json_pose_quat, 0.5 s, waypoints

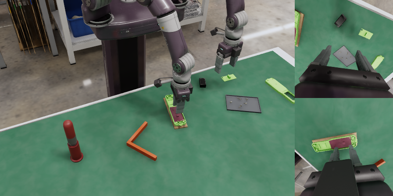R 481 -21 835, -1 1 -100, 97 -23 -1, 33. L 418 246 910, 0 0 -100, -12 99 0, 76. Base. Camera 1166 -502 1682, -64 32 -69, 44 90 1
{"right": {"position": [0.481, -0.021, 0.835], "rotation": [0.007, -0.784, -0.620, 0.003], "gripper": 0.033}, "left": {"position": [0.418, 0.246, 0.910], "rotation": [0.001, 0.058, -0.998, 0.000], "gripper": 0.076}, "base": [0.000, 0.000, 0.000]}

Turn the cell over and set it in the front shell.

{"right": {"rotation": [0.006, -0.785, -0.620, 0.003]}, "left": {"position": [0.338, 0.203, 0.837], "rotation": [0.000, -0.237, -0.972, 0.000]}}
